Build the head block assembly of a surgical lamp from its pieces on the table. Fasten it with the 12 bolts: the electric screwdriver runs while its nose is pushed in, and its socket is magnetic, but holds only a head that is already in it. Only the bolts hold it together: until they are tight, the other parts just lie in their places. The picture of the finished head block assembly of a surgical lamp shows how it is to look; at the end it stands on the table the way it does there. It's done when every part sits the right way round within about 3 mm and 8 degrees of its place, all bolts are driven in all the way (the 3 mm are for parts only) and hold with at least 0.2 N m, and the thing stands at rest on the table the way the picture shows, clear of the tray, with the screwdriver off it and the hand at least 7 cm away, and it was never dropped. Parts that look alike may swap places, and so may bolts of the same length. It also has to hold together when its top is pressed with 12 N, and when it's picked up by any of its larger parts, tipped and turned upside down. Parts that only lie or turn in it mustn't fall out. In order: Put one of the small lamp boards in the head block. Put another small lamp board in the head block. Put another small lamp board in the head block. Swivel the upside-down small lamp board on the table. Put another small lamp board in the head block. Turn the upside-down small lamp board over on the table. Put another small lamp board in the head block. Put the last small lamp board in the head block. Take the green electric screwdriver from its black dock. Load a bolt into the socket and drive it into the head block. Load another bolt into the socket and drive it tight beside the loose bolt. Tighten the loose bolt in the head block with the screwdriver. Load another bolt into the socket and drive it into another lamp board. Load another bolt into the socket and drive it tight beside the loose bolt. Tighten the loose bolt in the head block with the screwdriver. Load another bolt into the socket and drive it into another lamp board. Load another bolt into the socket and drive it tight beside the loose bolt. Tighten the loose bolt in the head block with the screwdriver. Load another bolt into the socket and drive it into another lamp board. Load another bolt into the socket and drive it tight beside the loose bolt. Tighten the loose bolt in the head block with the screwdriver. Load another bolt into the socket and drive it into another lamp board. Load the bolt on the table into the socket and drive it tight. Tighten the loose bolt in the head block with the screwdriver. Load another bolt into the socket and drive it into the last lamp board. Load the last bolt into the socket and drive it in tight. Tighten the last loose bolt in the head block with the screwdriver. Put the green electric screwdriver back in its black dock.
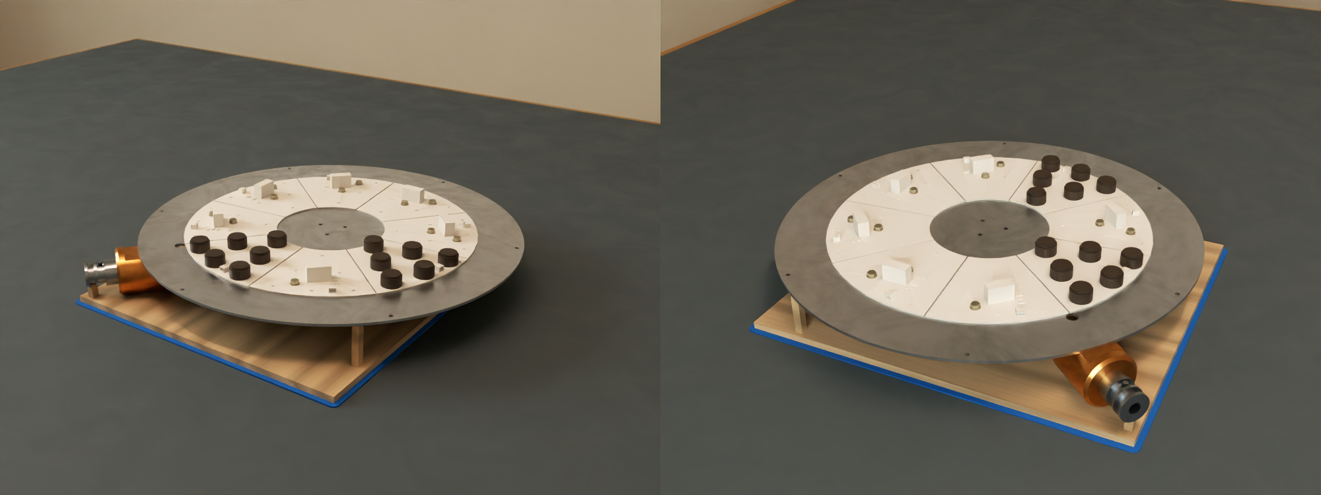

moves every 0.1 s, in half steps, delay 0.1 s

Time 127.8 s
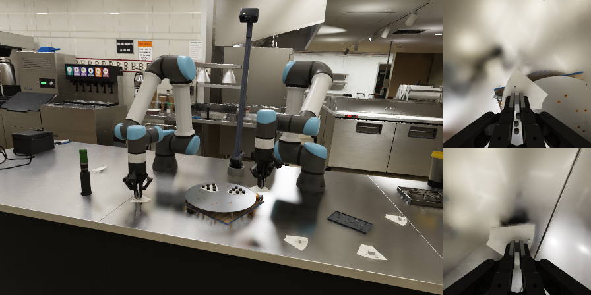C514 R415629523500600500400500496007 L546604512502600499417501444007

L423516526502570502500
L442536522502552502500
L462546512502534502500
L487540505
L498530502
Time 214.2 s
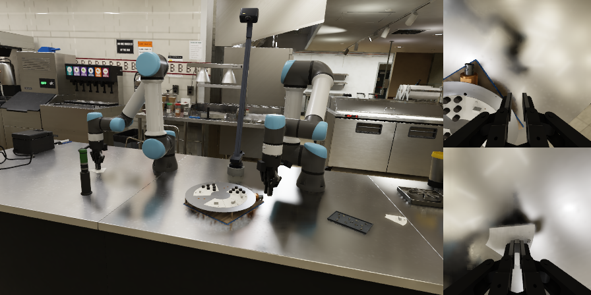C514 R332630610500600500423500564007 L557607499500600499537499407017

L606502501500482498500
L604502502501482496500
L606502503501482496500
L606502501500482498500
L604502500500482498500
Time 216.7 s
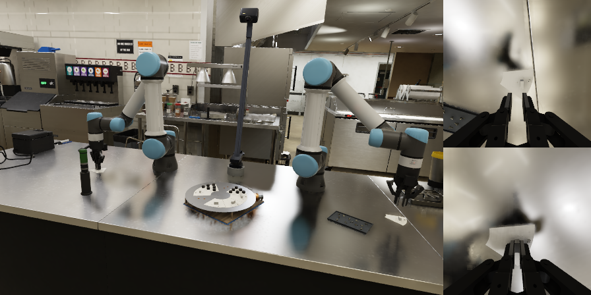C514 R332630610500600500423500564007 L694617503500600500593500463017

L500524498
L498518500
L500508500
hold
hold
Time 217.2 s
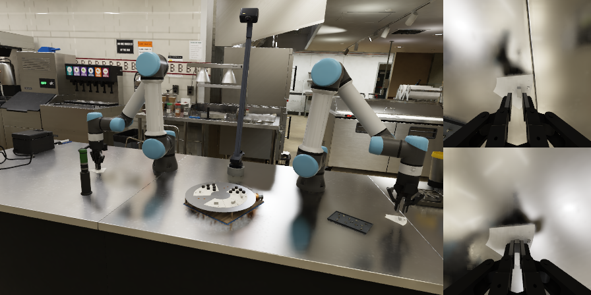C514 R332630610500600500423500564007 L694622503500600500593500463017

hold
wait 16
R500494500 L500504498
R500478500 L501514496
R503458497500498500500 L501522496
R512436490500496500500 L501524496
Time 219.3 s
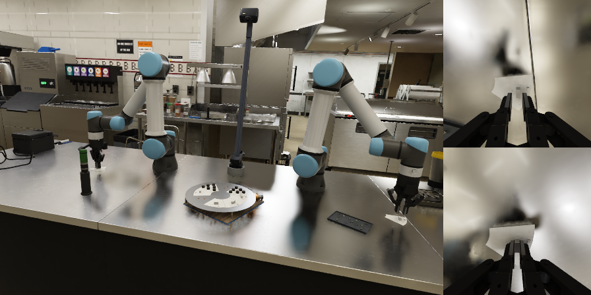C514 R332626610500600500423500564007 L694624503500600500593500463017

R531430480500492500500 L501522496
R555444463500484500500 L501520496
R573468448500478498500 L500512498500500500496
R582484444500476498500 L500506500
R586492443500476498500 L500500500500500500494
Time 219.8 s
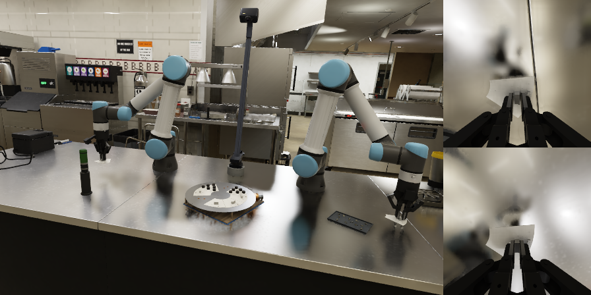C514 R348613600499600501414499551007 L695629502500600500593500463014

R588492444500474498500
R586492443498474498500
R584492443498474498500
R585492441498474498500 L500500500498500500497
R582494442498476500500 L500500500498500500505
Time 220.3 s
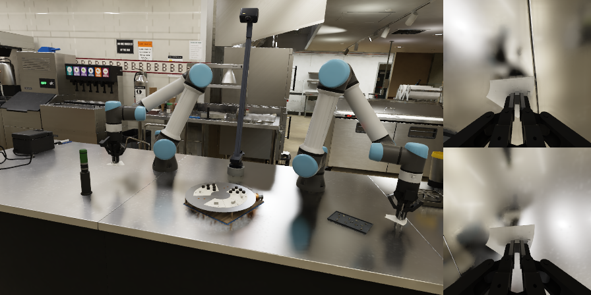C514 R369611586499600501405499531007 L695629502500600500593500463007

R584496443498476500500
R586496443500474498500
R588496444500474498500
R588496446498476498500
R586496445498476498500
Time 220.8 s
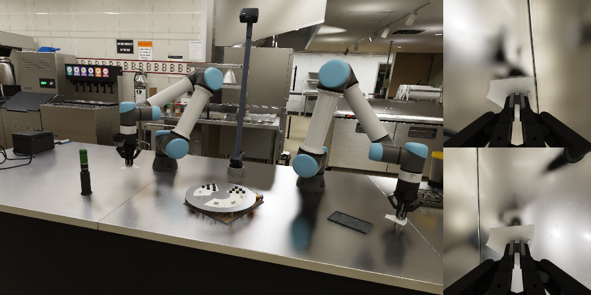C514 R392609571498600501400498508007 L695629502500600500593500463007

R584498443498474498500
R585500439498474498500
R586502443498476498500
R586498445498474498500
R586498443498474498500
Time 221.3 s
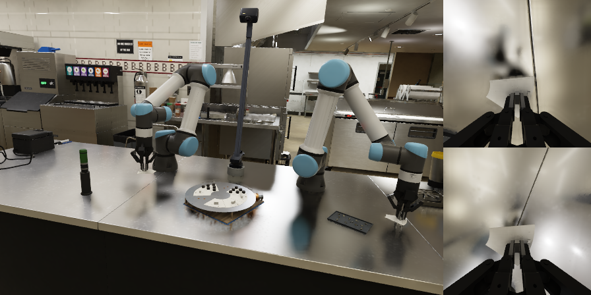C514 R418609555499600501402499483007 L695629502500600500593500463007

R587498439498474498500
R583498438498476498500
R583496438498476498500
R585496439498474498500
R585498439498474498500
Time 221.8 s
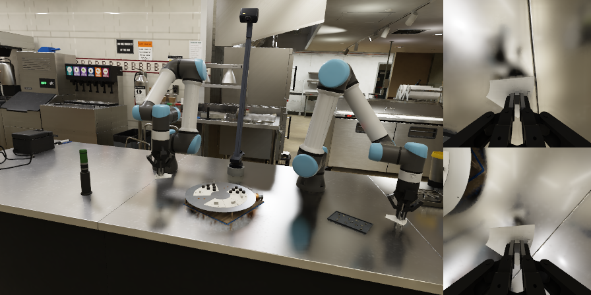C514 R441607539498600501408499460007 L695629502500600500593499463007

R582498442500476498500
R584496443500476498500
R585496441498474498500
R582496442498474498500
R584496443498474498500
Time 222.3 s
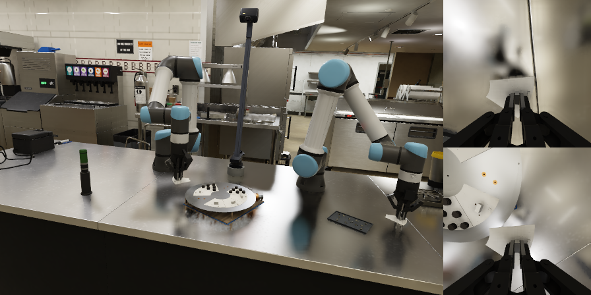C514 R461606525498600501419499441007 L695629502500600500593499463007

R586498443498476498500
R586502443500476498500
R579514448500478498500
R558532460498484498500
R534544475498488498500
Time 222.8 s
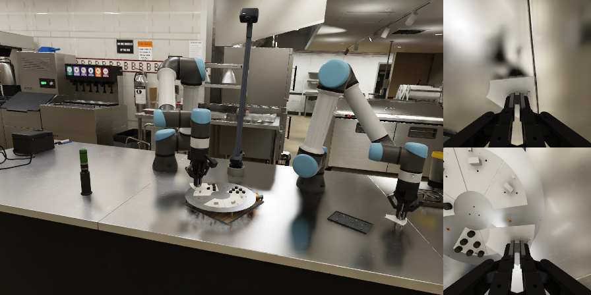C514 R484609510498600502434500425007 L695629502500600500593499463007

R515542487
R505532495
R500522500
R498512500
hold
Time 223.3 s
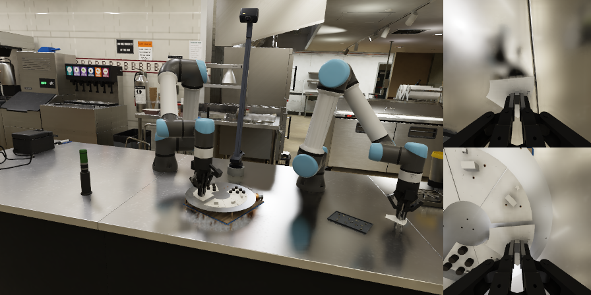C514 R486616508499600501436500423007 L695629502500600500593500463007

hold
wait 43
R502504498498500500500
R503508497
R502512498
R500512500
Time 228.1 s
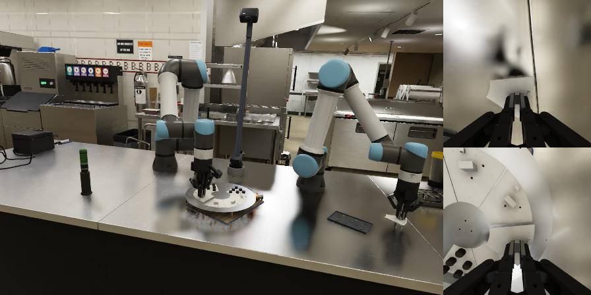C514 R486618508499600500436500423007 L695629502500600500593500463007

R500510500
R500508498
hold
R502502502
R503502503
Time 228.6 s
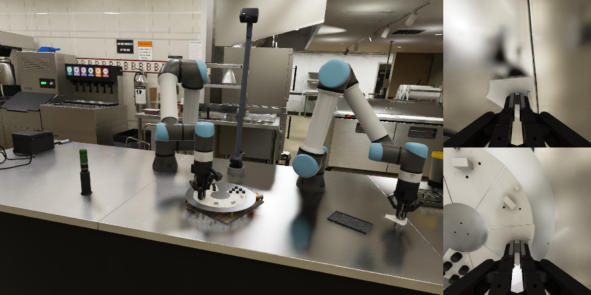C514 R486619508499600500436500423007 L695629502500600500593500463007

R503502503
hold
R502500500
hold
hold
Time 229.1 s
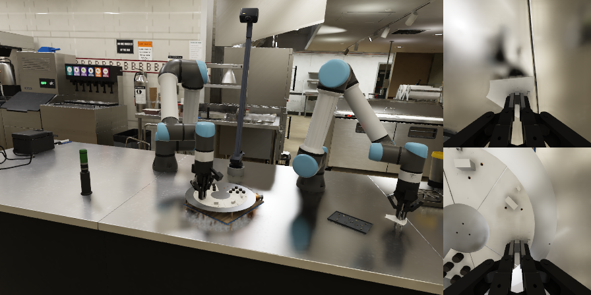C514 R487619508499600500436500423007 L695629502500600500593500463007

hold
hold
hold
hold
hold
hold
hold
hold
hold
hold
hold
hold
hold
hold
hold
R498500502
hold
R500500500
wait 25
R500500500500500500509
hold
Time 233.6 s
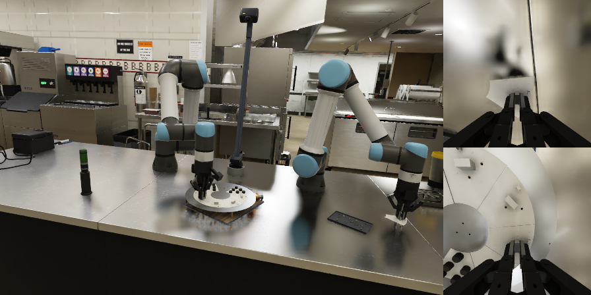C514 R487619508499600500436500423013 L695629502500600500593500463007

hold
hold
L500498500
R500488500 L500484500
R500470500 L498464500
R489448502500504500505 L489440504500496500500
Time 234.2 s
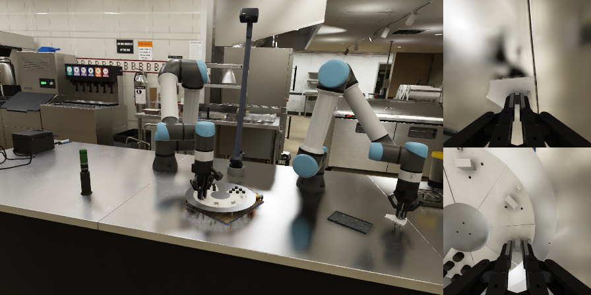C514 R487618508499600500436500423016 L695628502500600500593500463007

R474432507500510500500 L474424507502490500500
R448436511500522500500 L446434511502482500500
R422454518500530500503 L420458517502476500500
R408466519500536500500 L405480522500470500500
R406466518500538500504 L399492523500468502500
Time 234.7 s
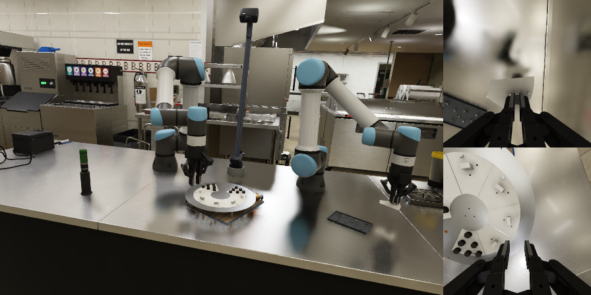C514 R476604511499600500426499433024 L683612504501600500597499475007

R406470516502536500500 L400496525502468502500
R402472515502538500504 L398494525502468502500
R406474516502536502500 L401494523502470502500
R404472518502538502504 L398496525500468500500
R404470516502536500500 L400498525500468502500
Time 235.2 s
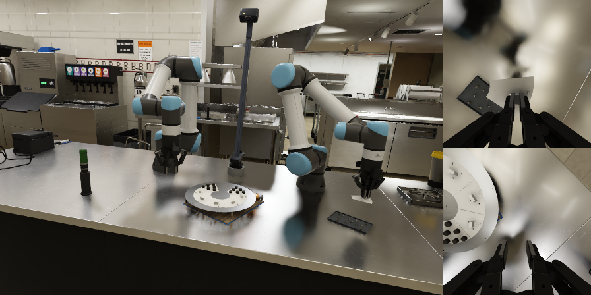C514 R450595515500600500407500463032 L656610511501600500600499505007

R402470517502538500503 L397498522500468502500
R404470520502538502500 L399498523502468502500
R406472516500536502504 L402496526502468502500
R405470514500536502500 L400494525500468502500
R407472514502536502504 L400494525500468502500
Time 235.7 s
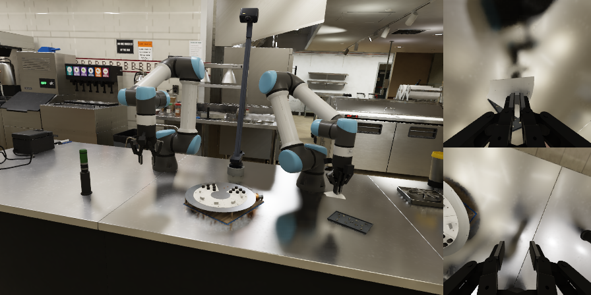C514 R422587520500600500400500501042 L626609518502600500592498538007

R406470516502536502500 L399494523502468502500
R406470518502538500504 L397494520502468502500
R406470518500538500500 L399498521500470502500
R404470518500536500504 L399500523499468504500
R406468518502536502500 L398498525499468504500
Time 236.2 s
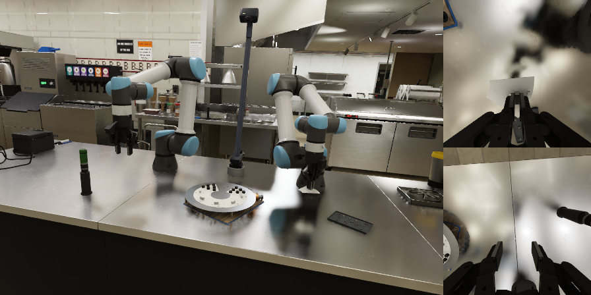C514 R399579524500600500405500532048 L601608523503600500579498561007

R406468518502538502504 L396496526500468502500
R408470517502536500500 L398494527500468502500
R408474517500536500503 L398492525501468504500
R404474518500536502500 L396492524501468504500
R406476518502536502500 L398494525500468502500
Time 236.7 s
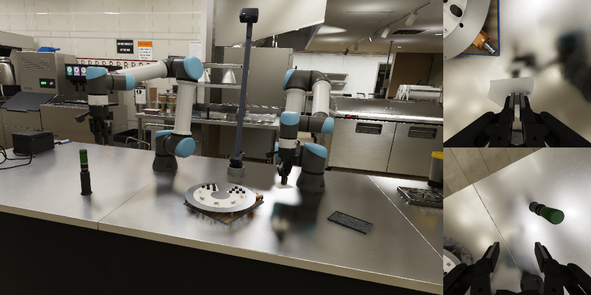C514 R373571529501600500422500563058 L574607530502600499557499582007

R421494515502530500500 L401496523500468502500
R439516509500524500500 L397496522502468502500
R464530504500514500500 L397496522501468504500
R487528501502504502505 L399496523499470504500
R498522500 L399494523500470502500
